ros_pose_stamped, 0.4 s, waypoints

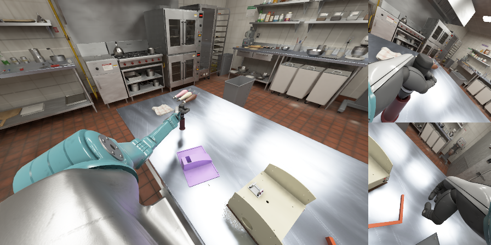R 518 -259 207, 0 0 -100, 100 0 0, 2, tips 18 34 106, 18 60 108, 6 44 74. L 608 633 153, 97 -10 -23, -12 -99 -4, 0, tips 14 -42 121, 21 -43 123, 6 -46 123. Base. Head 51 38. Camera 118 67 626, 49 61 -62, 78 -63 0
right_pose: {position: {x: 0.5184, y: -0.2594, z: 0.2071}, orientation: {x: 0.707, y: 0.707, z: 0.000, w: 0.002}}
right_gripper: {position: 0.0024}
right_thumb: {thumb_x: 0.0177, thumb_y: 0.0341, thumb_z: 0.1064}
right_index: {index_x: 0.0181, index_y: 0.0596, index_z: 0.1078}
right_middle: {middle_x: 0.0064, middle_y: 0.0435, middle_z: 0.0739}
left_pose: {position: {x: 0.6083, y: 0.6333, z: 0.1530}, orientation: {x: 0.784, y: -0.057, z: 0.618, w: 0.021}}
left_gripper: {position: 0.0000}
left_thumb: {thumb_x: 0.0136, thumb_y: -0.0417, thumb_z: 0.1212}
left_index: {index_x: 0.0209, index_y: -0.0433, index_z: 0.1230}
left_middle: {middle_x: 0.0058, middle_y: -0.0463, middle_z: 0.1227}
base: {forward: 0.0000, left: 0.0000, turn_left: 0.000}
head: {pan: 0.895, tilt: 0.669}

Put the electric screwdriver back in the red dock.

right_pose: {position: {x: 0.5183, y: -0.2595, z: 0.2074}, orientation: {x: 0.707, y: 0.707, z: 0.000, w: 0.002}}
right_gripper: {position: 0.0023}
right_thumb: {thumb_x: 0.0177, thumb_y: 0.0349, thumb_z: 0.1069}
right_index: {index_x: 0.0181, index_y: 0.0592, index_z: 0.1079}
right_middle: {middle_x: 0.0063, middle_y: 0.0438, middle_z: 0.0734}
left_pose: {position: {x: 0.6098, y: 0.6335, z: 0.1521}, orientation: {x: 0.785, y: -0.057, z: 0.616, w: 0.021}}
left_gripper: {position: 0.0004}
left_thumb: {thumb_x: 0.0287, thumb_y: -0.0701, thumb_z: 0.1054}
left_index: {index_x: 0.0160, index_y: -0.0118, index_z: 0.0992}
left_middle: {middle_x: 0.0050, middle_y: -0.0383, middle_z: 0.1174}
base: {forward: 0.0000, left: 0.0002, turn_left: 0.000}
